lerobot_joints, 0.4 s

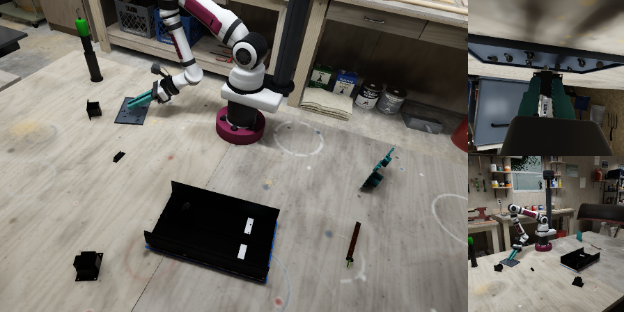R joints 95 59 144 119 99 -43, 91 -375 795, 45 -76 -47, 86 50 0, 13. Camera 760 214 1432, -67 -20 -72, -36 93 8
{"j1.pos": 95.0, "j2.pos": 59.4, "j3.pos": 144.1, "j4.pos": 118.7, "j5.pos": 98.6, "j6.pos": -43.3, "grip.pos": 16}

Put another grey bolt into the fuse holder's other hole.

{"j1.pos": 95.2, "j2.pos": 59.9, "j3.pos": 139.7, "j4.pos": 118.3, "j5.pos": 93.0, "j6.pos": -39.8, "grip.pos": 16}
